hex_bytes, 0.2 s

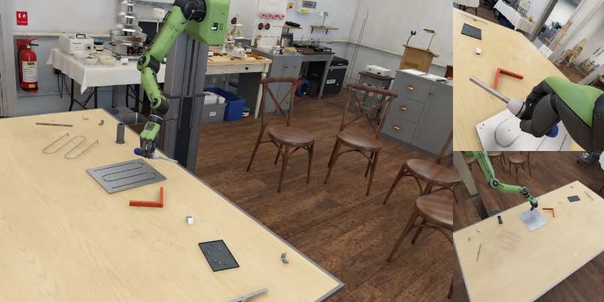R -225 777 1617, 2 100 -6, -30 -5 -95, 26, tips 15 28 123, 23 69 125, 6 69 124, -10 43 56. Base. Camera 1657, 6 40 91, 99 -15 0

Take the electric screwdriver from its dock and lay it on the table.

6B08067F77DF7E2873E2580080080080080080080080080080080080080580083C
